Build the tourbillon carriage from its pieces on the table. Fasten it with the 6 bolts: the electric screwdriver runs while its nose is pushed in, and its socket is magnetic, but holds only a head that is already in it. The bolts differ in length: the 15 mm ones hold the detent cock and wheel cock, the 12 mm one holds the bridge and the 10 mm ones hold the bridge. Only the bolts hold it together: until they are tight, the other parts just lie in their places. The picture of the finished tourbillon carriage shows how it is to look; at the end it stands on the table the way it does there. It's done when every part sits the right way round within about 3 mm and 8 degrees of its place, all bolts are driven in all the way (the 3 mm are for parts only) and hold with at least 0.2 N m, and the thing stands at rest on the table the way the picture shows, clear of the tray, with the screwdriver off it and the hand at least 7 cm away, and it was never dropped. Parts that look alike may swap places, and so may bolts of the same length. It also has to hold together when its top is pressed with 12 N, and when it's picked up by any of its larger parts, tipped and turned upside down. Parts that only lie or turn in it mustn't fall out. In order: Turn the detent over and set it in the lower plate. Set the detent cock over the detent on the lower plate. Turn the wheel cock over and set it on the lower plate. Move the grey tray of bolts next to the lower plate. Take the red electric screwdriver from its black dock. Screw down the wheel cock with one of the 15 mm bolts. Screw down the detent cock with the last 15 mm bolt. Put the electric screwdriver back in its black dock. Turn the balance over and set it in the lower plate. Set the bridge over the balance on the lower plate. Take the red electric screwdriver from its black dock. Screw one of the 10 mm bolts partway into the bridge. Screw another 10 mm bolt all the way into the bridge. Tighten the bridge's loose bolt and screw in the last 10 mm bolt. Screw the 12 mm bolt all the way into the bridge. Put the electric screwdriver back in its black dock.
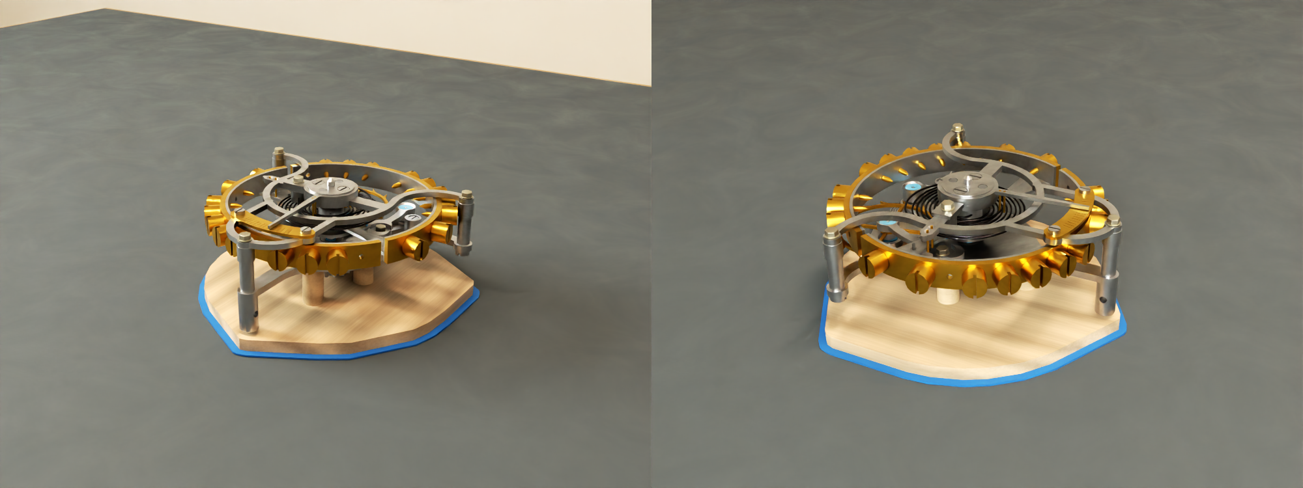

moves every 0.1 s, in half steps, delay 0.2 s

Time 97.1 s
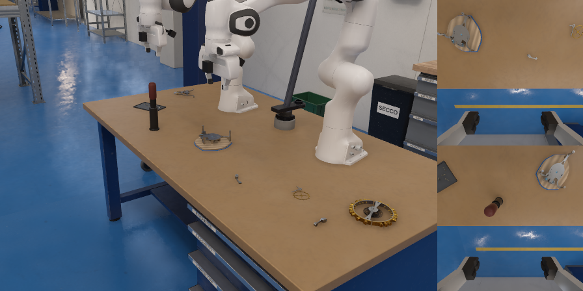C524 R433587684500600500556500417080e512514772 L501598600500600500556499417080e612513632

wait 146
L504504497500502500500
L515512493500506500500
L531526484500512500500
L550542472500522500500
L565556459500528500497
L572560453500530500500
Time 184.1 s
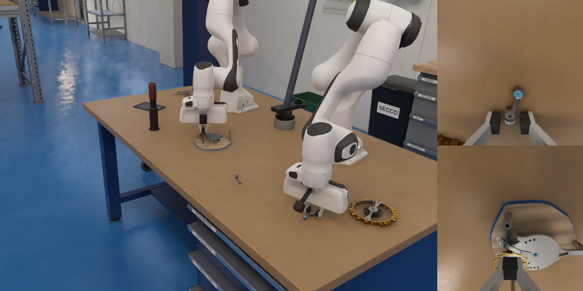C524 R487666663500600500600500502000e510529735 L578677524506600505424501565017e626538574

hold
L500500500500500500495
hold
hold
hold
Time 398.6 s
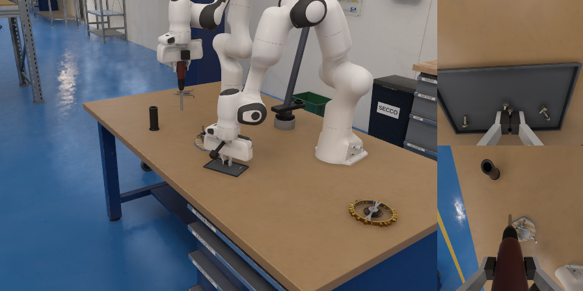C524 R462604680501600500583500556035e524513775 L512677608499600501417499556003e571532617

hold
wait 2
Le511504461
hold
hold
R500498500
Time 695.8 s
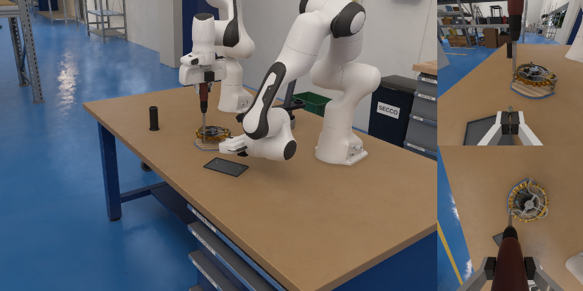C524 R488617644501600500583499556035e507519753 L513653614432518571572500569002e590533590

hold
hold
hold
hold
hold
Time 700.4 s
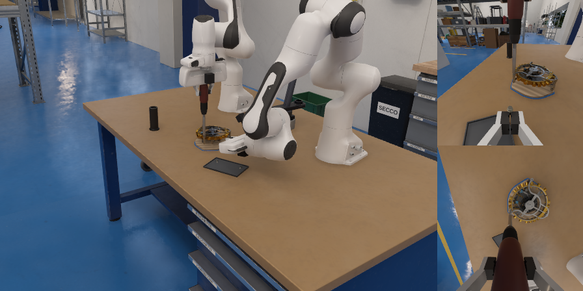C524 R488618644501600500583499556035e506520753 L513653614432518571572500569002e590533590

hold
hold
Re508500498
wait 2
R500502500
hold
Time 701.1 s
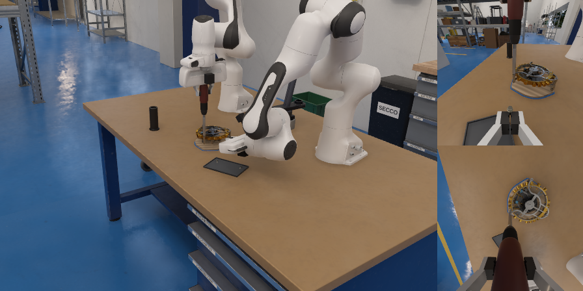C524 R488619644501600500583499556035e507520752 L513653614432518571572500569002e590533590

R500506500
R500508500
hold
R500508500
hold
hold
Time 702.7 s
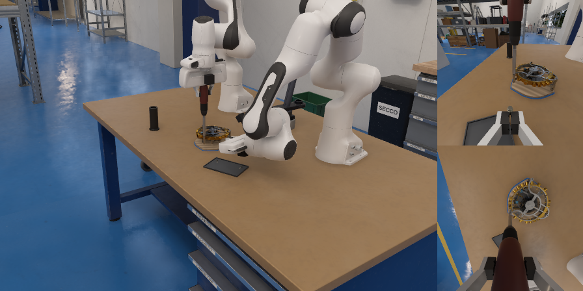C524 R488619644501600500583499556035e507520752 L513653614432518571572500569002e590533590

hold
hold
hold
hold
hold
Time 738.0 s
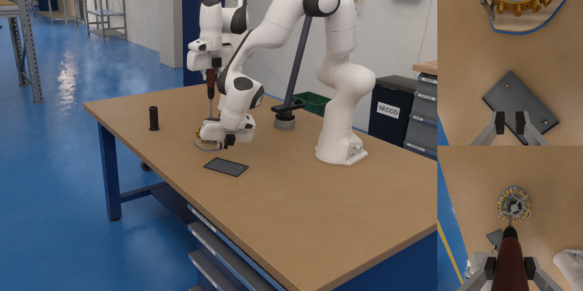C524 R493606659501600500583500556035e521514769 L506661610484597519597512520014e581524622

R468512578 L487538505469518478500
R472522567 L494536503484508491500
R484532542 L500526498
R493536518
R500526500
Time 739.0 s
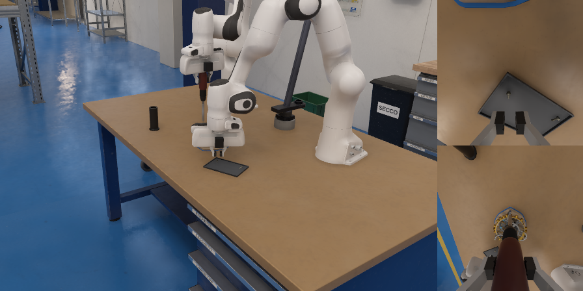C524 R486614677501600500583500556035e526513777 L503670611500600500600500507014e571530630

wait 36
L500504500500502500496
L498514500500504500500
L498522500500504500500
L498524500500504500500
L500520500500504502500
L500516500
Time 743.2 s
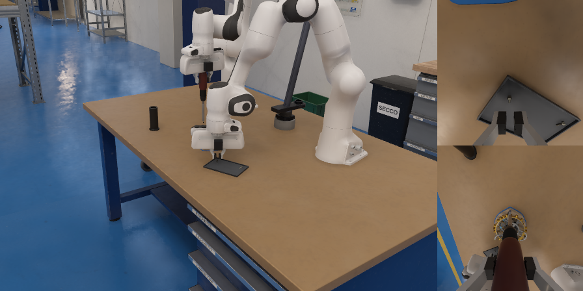C524 R486614677501600500583500556035e526513777 L502674612500600500600500504010e568532629

L500512498
L500510500
L500506500
L498504502
L500504500
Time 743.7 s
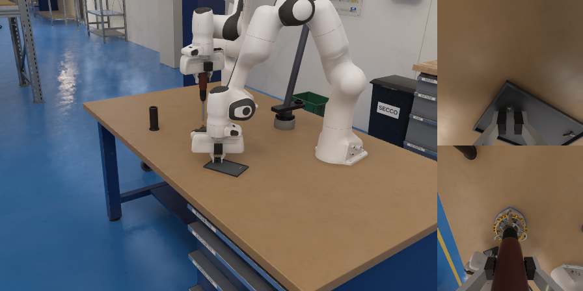C524 R486614677501600500583500556035e526513777 L502677611500600500600500503010e566534629

hold
L500502500500500500497
hold
L500500500500500500497
hold
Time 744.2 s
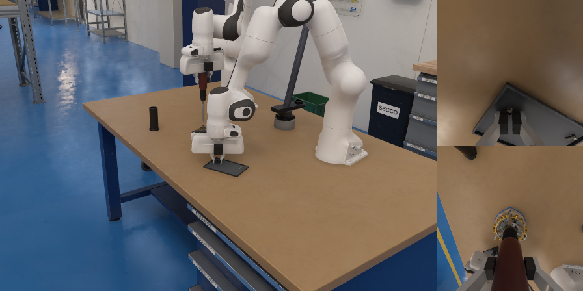C524 R486614677501600500583499556035e526513777 L502677612500600500600500503003e566534629

hold
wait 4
Le498502513
hold
hold
hold
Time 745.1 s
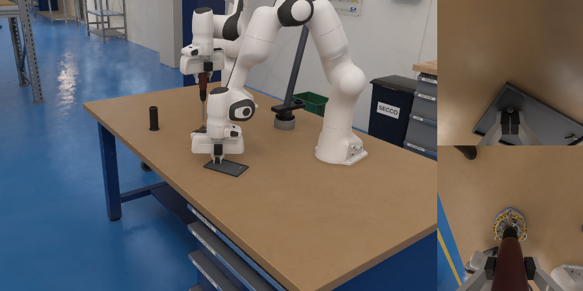C524 R486614677501600500583499556035e526513777 L502677612499600500600501503002e566535630

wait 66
R498500500
R496506503
R497510505
R498508502
R500504500
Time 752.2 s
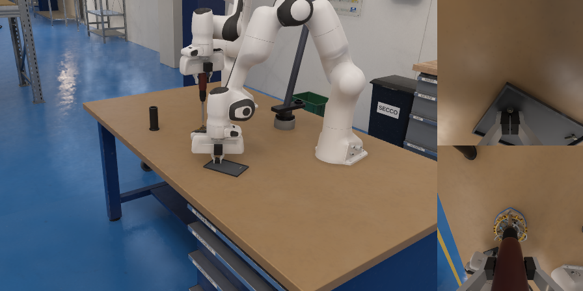C524 R485616677501600500583499556035e526513777 L502677611500600500600500503002e566535630

R500504500
R500504500
R500504500
R500502500
hold
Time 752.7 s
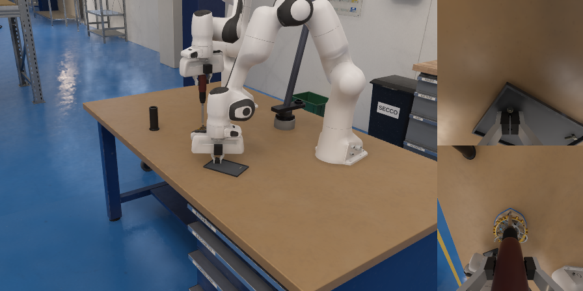C524 R485617677501600500583499556035e525513776 L502677611500600500600500503002e566535630

hold
hold
hold
hold
hold
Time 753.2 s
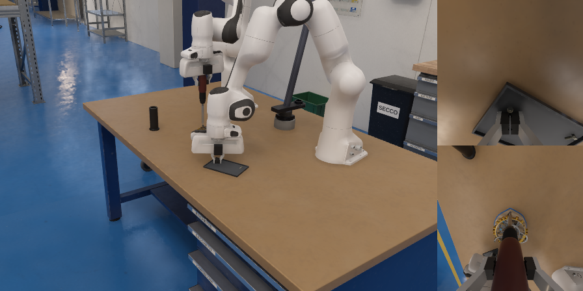C524 R485617677501600500583499556035e525513776 L502677611500600500600500503002e566535630

R500500500
hold
R500502500
R500504500
hold
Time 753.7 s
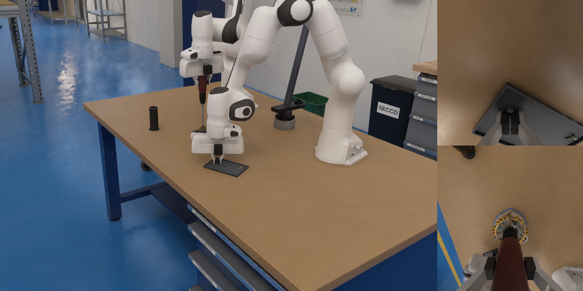C524 R485618677501600500583499556035e525513776 L502677611500600500600500503002e566535630

R500502500
hold
R500502500
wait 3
Re493500504
hold
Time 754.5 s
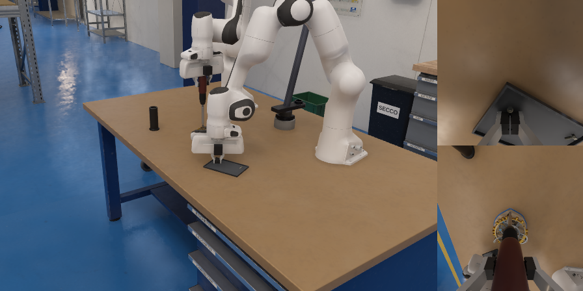C524 R485618677501600500583499556035e525513776 L502677611500600500600500503002e566535630

hold
R498504500
R500508500
R500512500
hold
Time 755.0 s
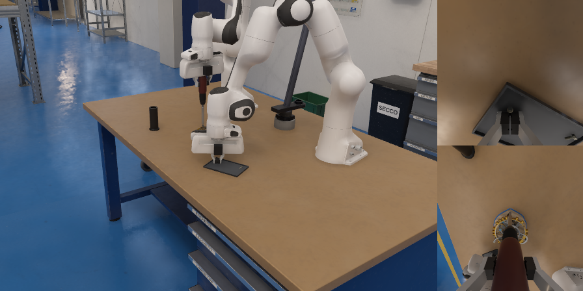C524 R485619677501600500583499556035e524513776 L502677611500600500600500503002e566535630

hold
R500508502
R500510502
hold
R500508500
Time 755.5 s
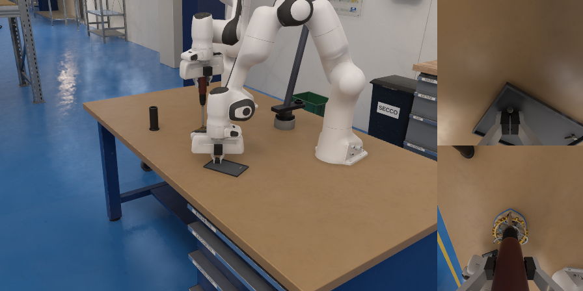C524 R485619677501600500583499556035e524513776 L502677611500600500600500503002e566535630

hold
hold
R500510502
hold
hold
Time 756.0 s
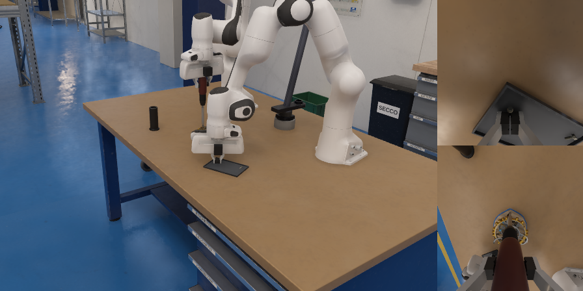C524 R485620677501600500583499556035e524513775 L502677611500600500600500503002e566535630

hold
hold
hold
R500510500
hold
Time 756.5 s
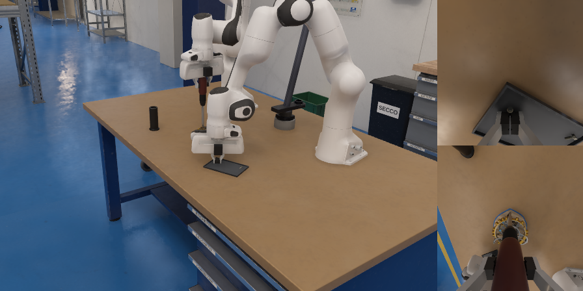C524 R485620677501600500583499556035e524513775 L502677611500600500600500503002e566535630

hold
hold
hold
hold
hold
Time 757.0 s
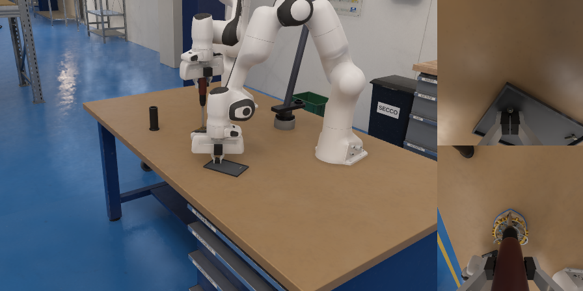C524 R485620677501600501583499556035e523513775 L502677611500600500600500503002e566535630

hold
hold
hold
R500510502
hold
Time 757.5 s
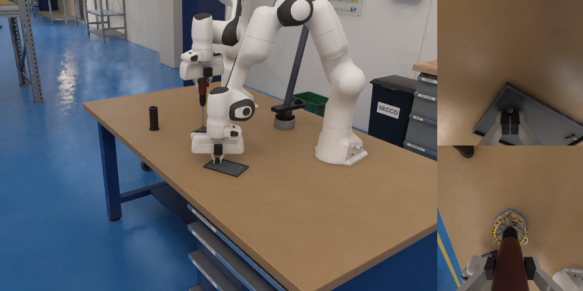C524 R485620677501600500583499556035e523513775 L502677611500600500600500503002e566535630

hold
R500508500
hold
hold
hold
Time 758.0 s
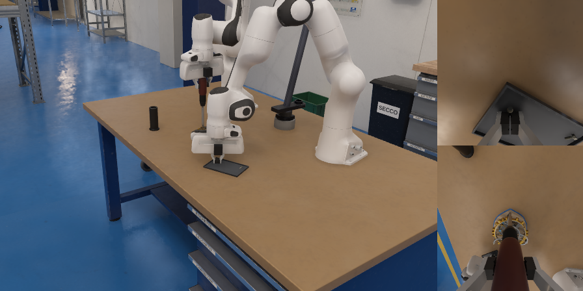C524 R485620677501600501583499556035e523513775 L502677611500600500600500503002e566535630

R500508502
hold
hold
R500510500
hold
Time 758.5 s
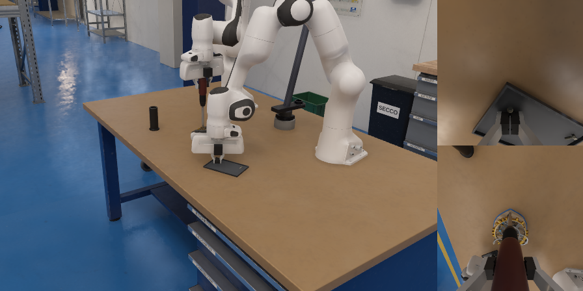C524 R486620677500600500583499556035e523513775 L502677611500600500600500503002e566535630

hold
hold
R498508502498500500500
hold
hold
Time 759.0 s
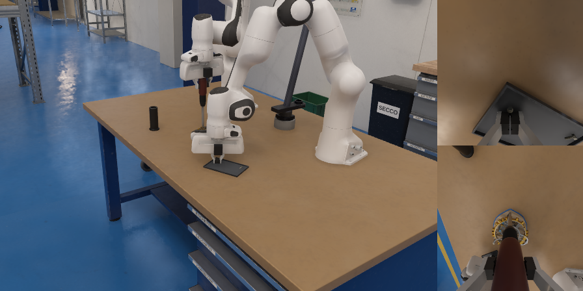C524 R485621677501600500583499556035e523513775 L502677611500600500600500503002e566535630

Re489500498
hold
hold
hold
hold
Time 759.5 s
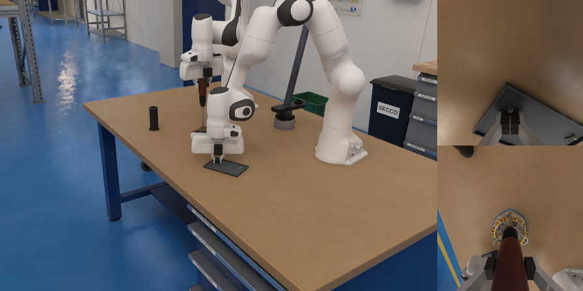C524 R485621677501600500583499556035e522513775 L502677611500600500600500503002e566535630

hold
hold
hold
hold
hold
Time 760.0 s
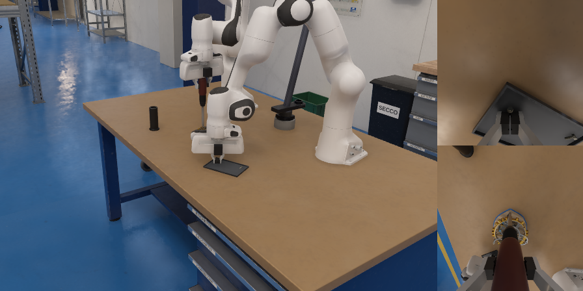C524 R485621677501600500583499556035e522513775 L502677611500600500600500503002e566535630

hold
hold
hold
hold
hold
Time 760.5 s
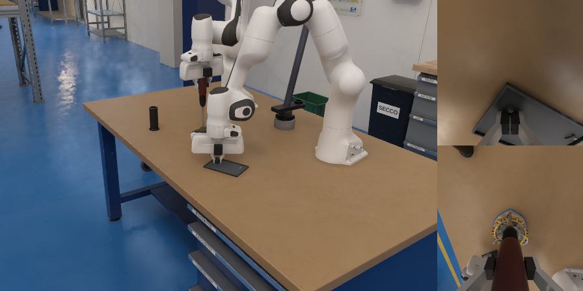C524 R485621677501600500583499556035e522513775 L502677611500600500600500503002e566535630

hold
hold
hold
hold
hold
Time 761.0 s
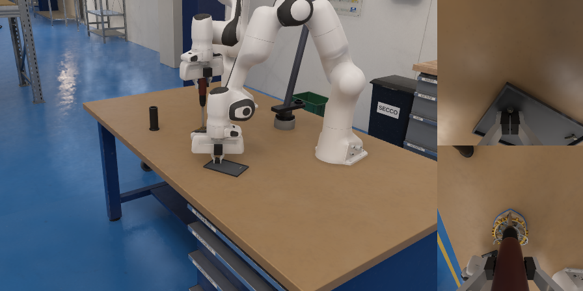C524 R485621677501600500583499556035e522513775 L502677611500600500600500503002e566535630

hold
hold
hold
hold
hold
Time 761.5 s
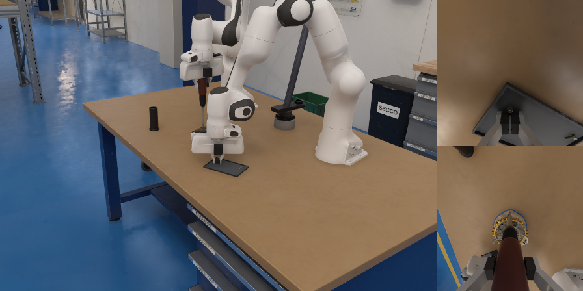C524 R485621677501600500583499556035e522513775 L502677611500600500600500503002e566535630

hold
hold
hold
hold
hold
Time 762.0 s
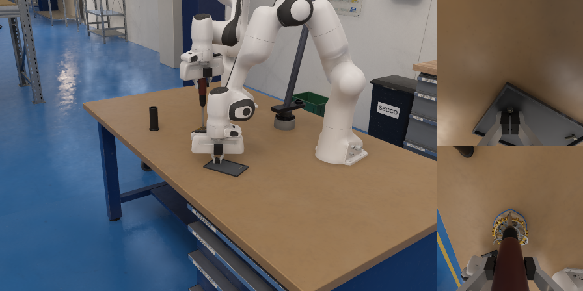C524 R485621677501600500583499556035e522513775 L502677611500600500600500503002e566535630

hold
hold
hold
hold
hold
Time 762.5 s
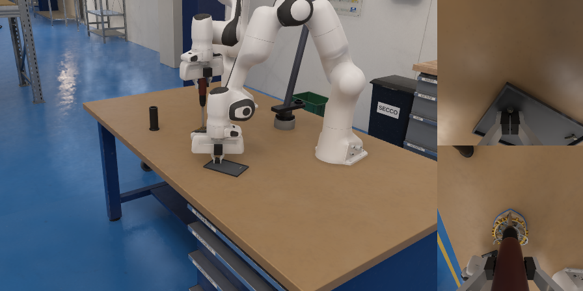C524 R485621677501600500583499556035e522513775 L502677611500600500600500503002e566535630

hold
hold
hold
hold
hold
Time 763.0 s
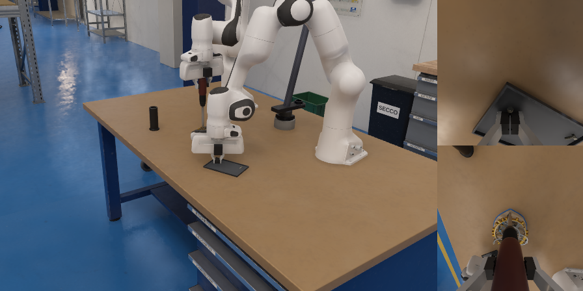C524 R485621677501600500583499556035e522513775 L502677611500600500600500503002e566535630

hold
R500504500 L500494500
R500496500 L500482500
R502484502 L504462499505496503500
R500476502 L510440500514490511500
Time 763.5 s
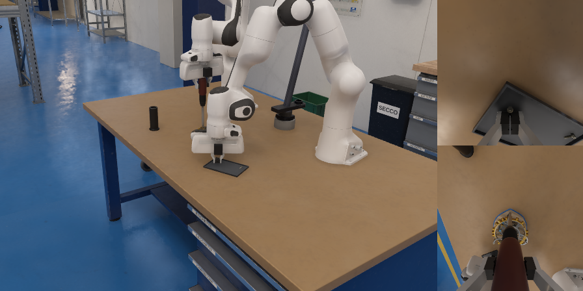C524 R485620677501600500583499556035e522513776 L502676611500600500600500503002e567534630

R502466498 L516434497526484519500
R500460490 L518448497533480524500
R501458484 L521466494538476525500
R502460477 L521474494542476526500
R503476455 L525478493548474527500
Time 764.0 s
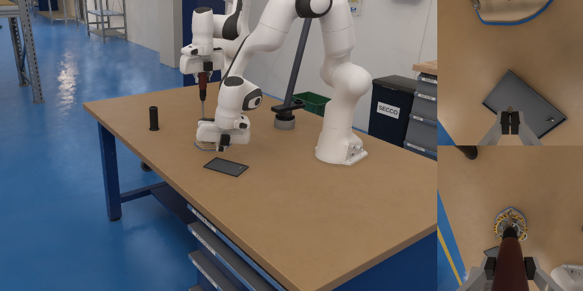C524 R486612676500600500583500556035e524513779 L506663611481596520597515519002e580525621

R505494432 L525480493554474528500
R504504416 L527480493563472528500
R504504405 L531476492571472531500
R506510405 L533474490580474533500
R507516413 L531474492586478532500
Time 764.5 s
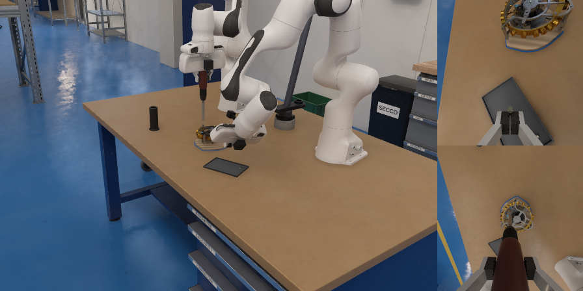C524 R487610658500600500583499556035e517515765 L513657609450569552583521551002e590522611

R506522436 L520476500579484527500
R504528467 L501484516561490521500e496544417
R500524492 L485494527540496515500
R500512502 L480502531520498508500
L482504522
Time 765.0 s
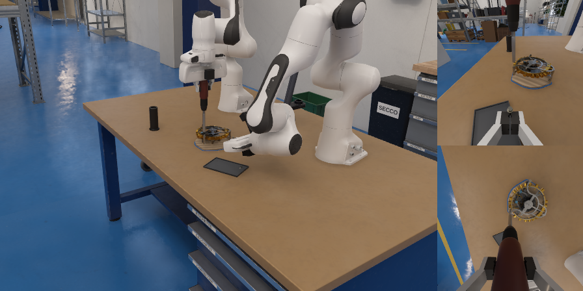C524 R488616645501600500583499556035e510519753 L516652612432521571572502569002e591530593

R500498500 L490504510
L496502503
hold
hold
hold
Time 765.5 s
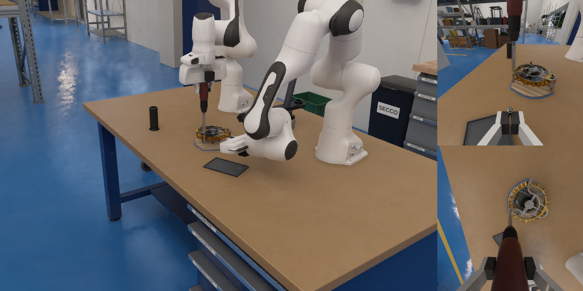C524 R488616645500600500583500556035e510519753 L513653614432518571572501569002e589532591

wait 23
R502502500
R502506500
R502508500
R500506500
R500504500
R500504500
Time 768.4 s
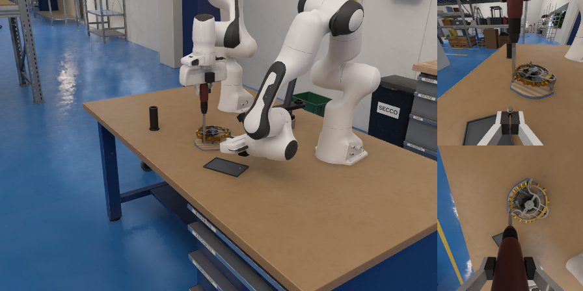C524 R488618645500600500583500556035e510519753 L513653614432518571572501569002e589532591

R500504500
R500504500
hold
hold
hold
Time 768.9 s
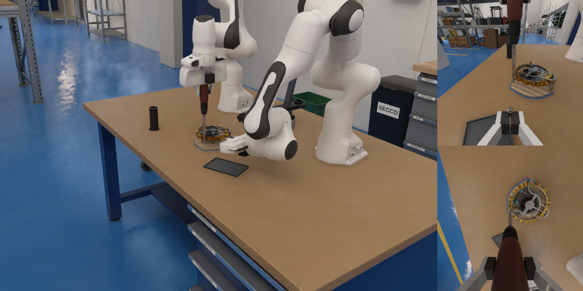C524 R488618645500600500583500556035e510519752 L513653614432518571572501569002e589532591

hold
hold
hold
hold
R500502500
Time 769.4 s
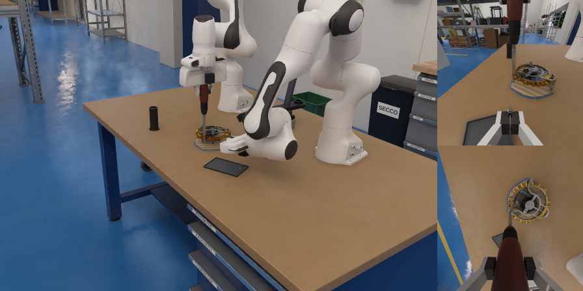C524 R488618645500600500583500556035e510519752 L513653614432518571572501569002e589532591

R500498500
R500496500
hold
hold
R500498498
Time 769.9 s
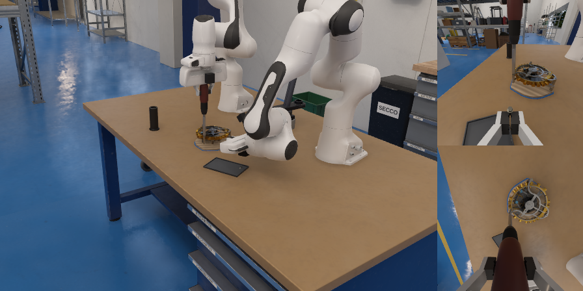C524 R488618645500600500583500556035e510519752 L513653614432518571572501569002e589532591

R500500498
R500504500
hold
hold
hold
hold
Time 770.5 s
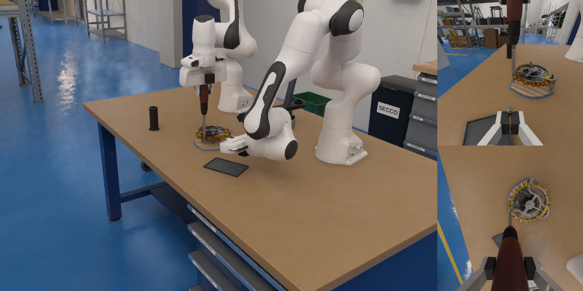C524 R488618645501600500583500556035e510519752 L513653614432518571572501569002e589532591

hold
hold
hold
R500504500
R500508500
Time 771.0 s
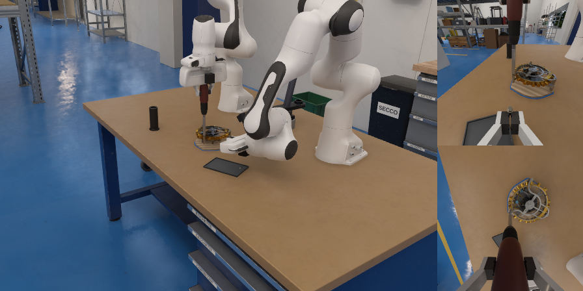C524 R488618645501600500583500556035e510519752 L513653614432518571572501569002e589532591

R500512500
R500512502
R500510502
hold
R500510500
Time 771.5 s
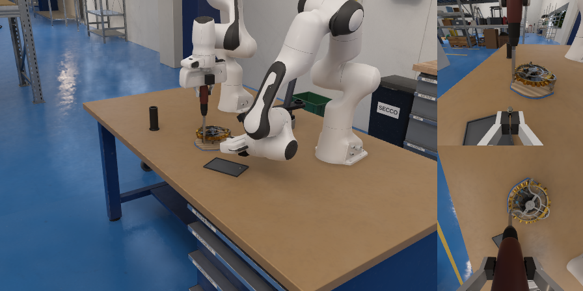C524 R488620645501600500583500556035e509519752 L513653614432518571572501569002e589532591

hold
R500510502
R500512502
hold
hold
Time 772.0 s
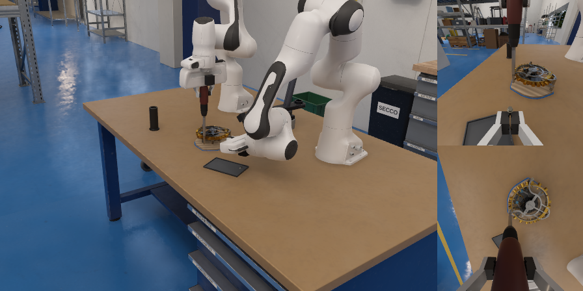C524 R488620645501600500583500556035e509520751 L513653614432518571572501569002e589532591

hold
hold
R500512502
hold
hold
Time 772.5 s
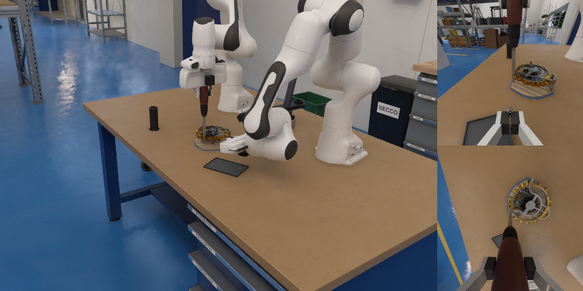C524 R488620645501600500583500556035e509520751 L513653614432518571572501569002e589532591

hold
hold
hold
hold
hold
